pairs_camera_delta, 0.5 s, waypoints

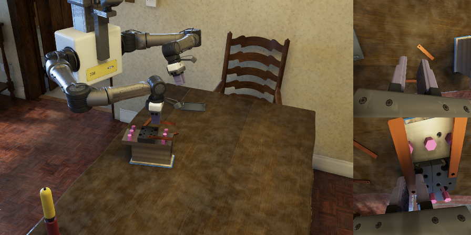R -93 11 1639, -4 86 51, -13 50 -85, 16. L 20 -182 1848, 28 93 24, -41 34 -84, 21. Base. Camera 1046, 4 -86 -51

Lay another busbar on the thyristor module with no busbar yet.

R: position x=+0 y=+13 z=+6 rotation rx=+0.3 ry=+0.3 rz=-0.4 grip=-9 | L: position x=+0 y=+0 z=+0
